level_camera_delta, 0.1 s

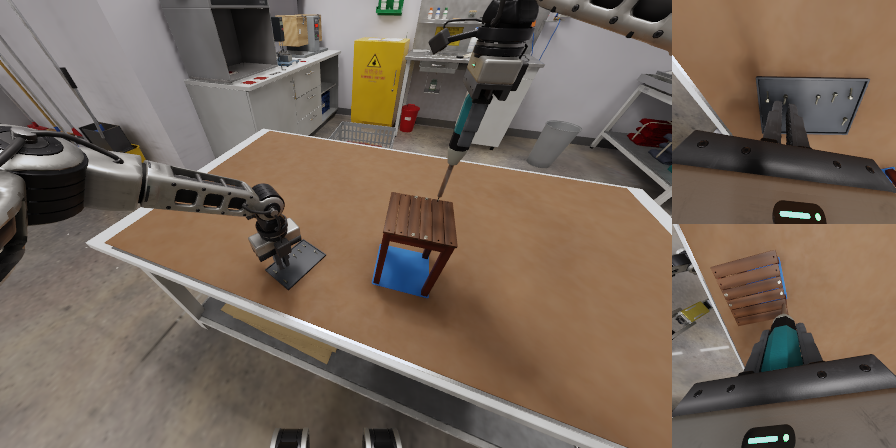R 238 171 415, 1 100 0, 27 0 96, 34. L -143 496 361, 0 100 0, 79 0 62, 8. Base. Head 0 44. Camera 527, 0 70 72, 100 0 0

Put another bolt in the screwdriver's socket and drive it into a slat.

R499499498500500500467 L500500500500500500501 B500500500
